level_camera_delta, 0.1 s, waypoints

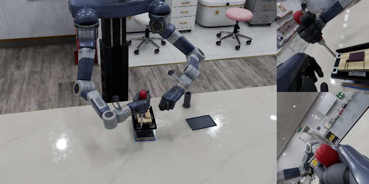R 56 885 1278, 29 -10 95, 95 -8 -30, 0, tips 35 62 103, 20 36 71, 6 36 68, -10 32 63, -22 31 60. L 156 998 1277, -20 96 -20, 69 28 67, 5, tips 18 -33 107, 18 -62 108, 6 -43 74, -10 -40 66, -21 -39 59. Base. Camera 1149, 1 57 82, 100 -2 0

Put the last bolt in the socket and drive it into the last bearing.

R502498504500500501500t499502499i502510484m501509488r499512492l500511488 L500501500500499501499t500500500i500500500m500500500r500500500l500500499 B500499500
